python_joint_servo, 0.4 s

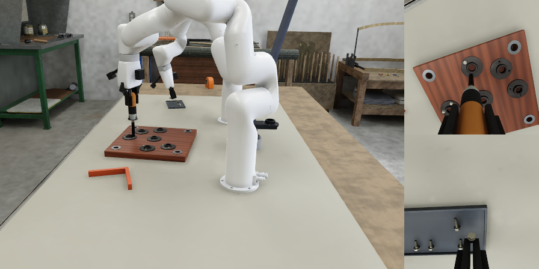R joints -11 25 -31 120 0 49 129, 379 -663 50, -28 -4 -96, 17 -99 0, 3. L joints 53 13 -16 107 5 61 10, 473 6 194, -1 -1 -100, -41 -91 1, 31. Camera 164 1414 565, 2 -94 -34, -100 -3 2
right.servo_j([-0.199, 0.431, -0.543, 2.096, -0.001, 0.863, 2.255])
right.gripper.move(0.003)
left.servo_j([0.917, 0.221, -0.277, 1.875, 0.082, 1.058, 0.182])
left.gripper.move(0.031)

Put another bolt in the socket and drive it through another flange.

right.servo_j([-0.166, 0.177, -0.517, 2.260, 0.037, 0.885, 2.131])
right.gripper.move(0.000)
left.servo_j([0.915, 0.223, -0.274, 1.901, 0.083, 1.031, 0.180])
left.gripper.move(0.020)
